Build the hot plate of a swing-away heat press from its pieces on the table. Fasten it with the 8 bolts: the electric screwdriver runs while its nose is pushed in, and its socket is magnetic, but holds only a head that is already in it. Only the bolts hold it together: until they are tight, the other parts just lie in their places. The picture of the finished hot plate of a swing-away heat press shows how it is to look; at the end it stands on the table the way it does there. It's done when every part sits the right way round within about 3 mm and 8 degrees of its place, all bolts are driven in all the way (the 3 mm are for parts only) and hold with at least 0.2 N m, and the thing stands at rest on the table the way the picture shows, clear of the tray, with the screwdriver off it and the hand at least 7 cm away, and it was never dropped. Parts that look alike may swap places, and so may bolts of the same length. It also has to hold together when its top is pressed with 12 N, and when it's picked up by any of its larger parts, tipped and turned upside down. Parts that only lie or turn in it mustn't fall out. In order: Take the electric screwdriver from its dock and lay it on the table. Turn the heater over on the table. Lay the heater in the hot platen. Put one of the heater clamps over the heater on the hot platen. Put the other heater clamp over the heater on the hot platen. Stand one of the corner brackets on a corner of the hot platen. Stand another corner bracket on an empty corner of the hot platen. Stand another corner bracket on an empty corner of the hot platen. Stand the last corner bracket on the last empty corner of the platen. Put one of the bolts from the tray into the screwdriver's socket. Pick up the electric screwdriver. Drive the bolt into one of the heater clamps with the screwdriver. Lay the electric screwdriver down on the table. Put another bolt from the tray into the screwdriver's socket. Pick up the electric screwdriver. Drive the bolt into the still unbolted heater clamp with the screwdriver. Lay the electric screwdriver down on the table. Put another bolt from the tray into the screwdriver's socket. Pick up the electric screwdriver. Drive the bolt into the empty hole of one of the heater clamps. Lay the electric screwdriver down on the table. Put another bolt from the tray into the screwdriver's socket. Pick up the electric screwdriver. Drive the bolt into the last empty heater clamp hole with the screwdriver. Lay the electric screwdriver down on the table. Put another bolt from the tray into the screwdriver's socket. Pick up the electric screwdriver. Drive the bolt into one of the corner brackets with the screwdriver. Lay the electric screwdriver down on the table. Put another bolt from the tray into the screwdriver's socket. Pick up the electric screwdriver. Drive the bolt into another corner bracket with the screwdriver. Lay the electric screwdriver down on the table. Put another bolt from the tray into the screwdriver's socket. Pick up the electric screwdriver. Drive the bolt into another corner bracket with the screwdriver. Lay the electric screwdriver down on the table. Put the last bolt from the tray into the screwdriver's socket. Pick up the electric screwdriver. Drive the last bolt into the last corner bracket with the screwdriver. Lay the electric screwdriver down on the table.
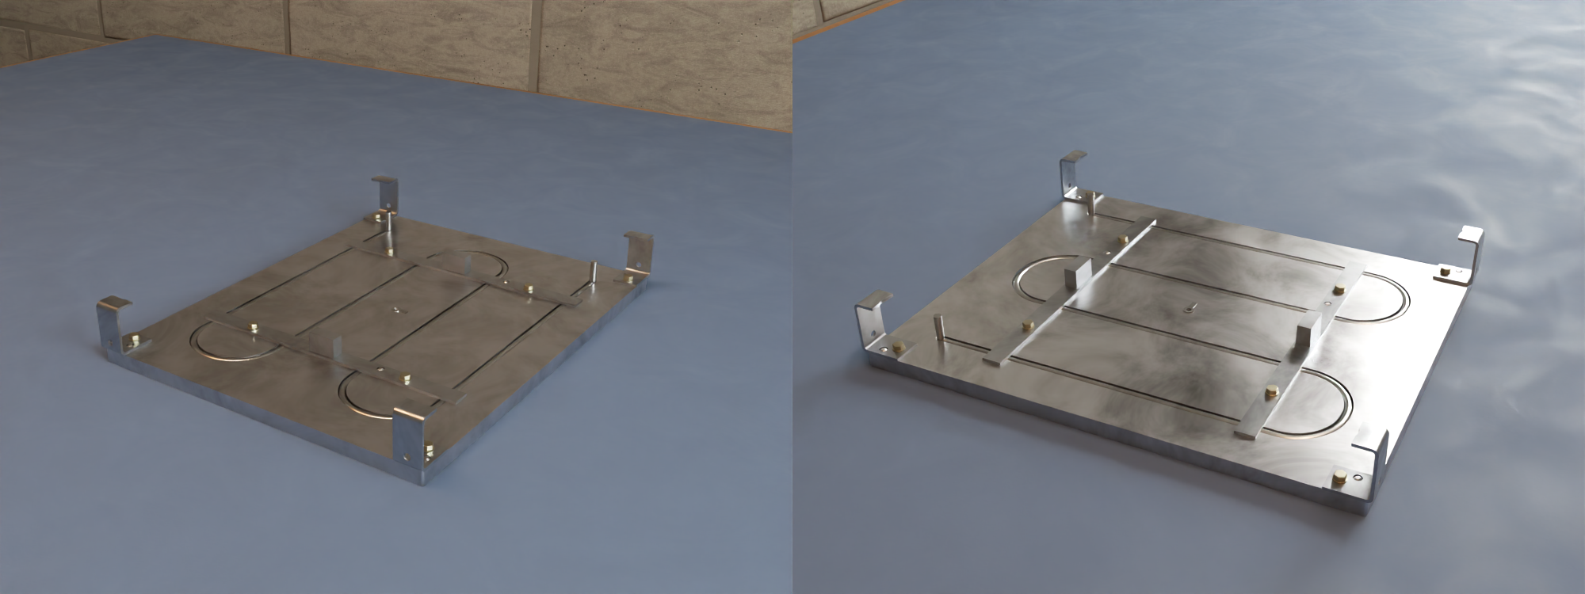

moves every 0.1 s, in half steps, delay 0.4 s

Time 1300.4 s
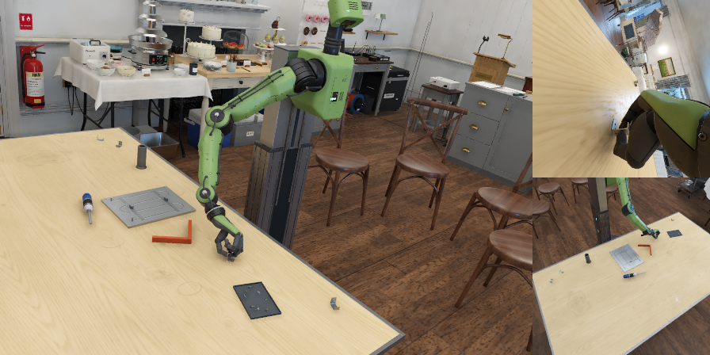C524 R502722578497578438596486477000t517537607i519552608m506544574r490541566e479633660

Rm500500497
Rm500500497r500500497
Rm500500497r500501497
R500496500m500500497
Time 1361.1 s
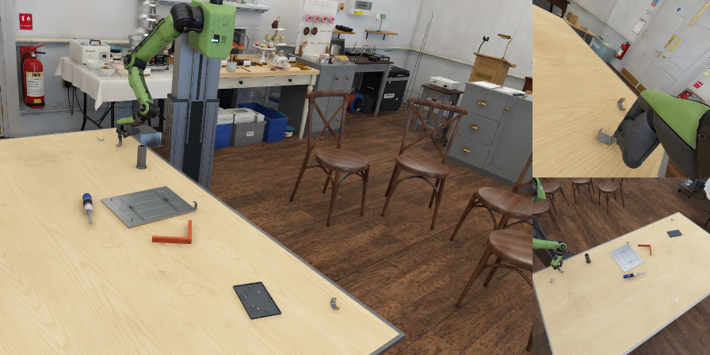C524 R357717795484599504408483534000t521544580i518548625m506543574r490540566e359632837

R501504508500500500500
R501504506
R501506506500500500500
R501506506
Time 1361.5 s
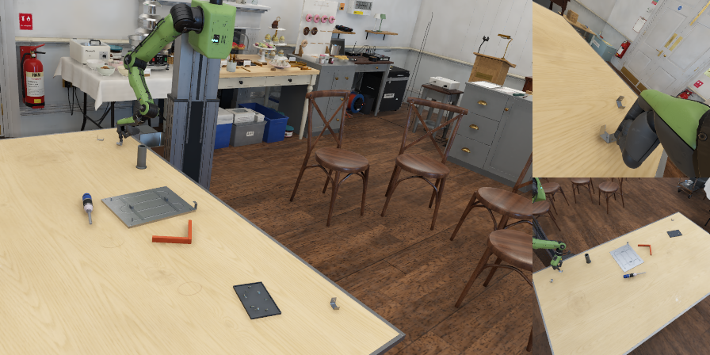C524 R357717796485599504408484535000t521544580i517548624m506543574r490540566e359631838

R501506506500500500500
R501506506500500500500
R501506506
R501506504500500500500
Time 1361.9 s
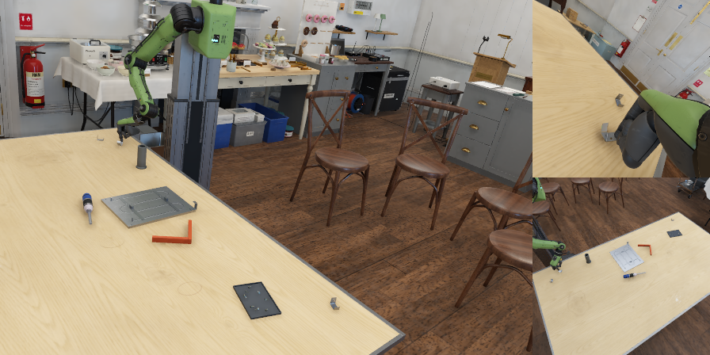C524 R357718798486599505408485535000t521544580i517548624m506543574r490540566e359631838

R501508504
R502508502500500500500
R502506502500500500500
R502504502
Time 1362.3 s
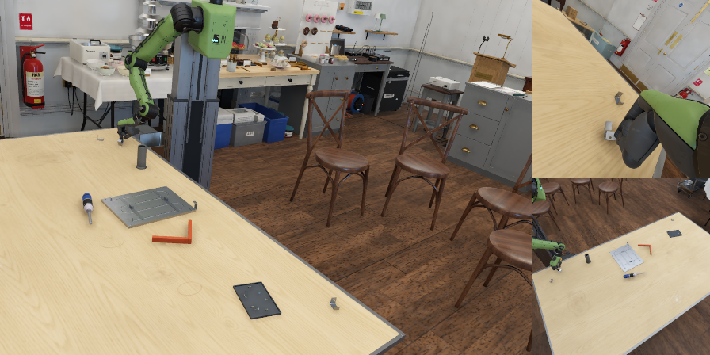C524 R357720799486599505408485535000t521544580i517548624m506543574r490540566e359632839

R502502502500500500500
R501496504
R501490506
R501482508
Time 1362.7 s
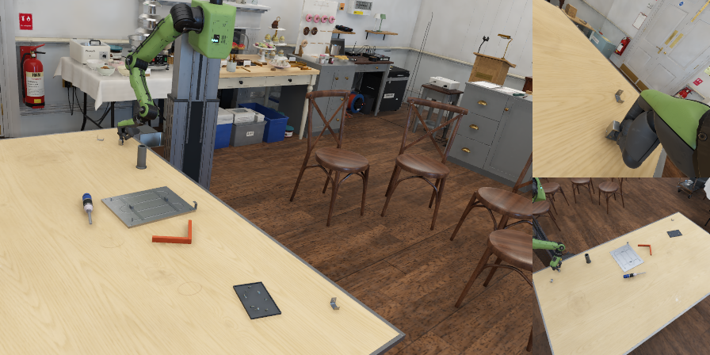C524 R357721800487599506408486536000t521544580i517548624m506543574r490540566e360632839

R503478509500500502500
R501474506500498502500
R499472504498498502500
R500472502497498504500
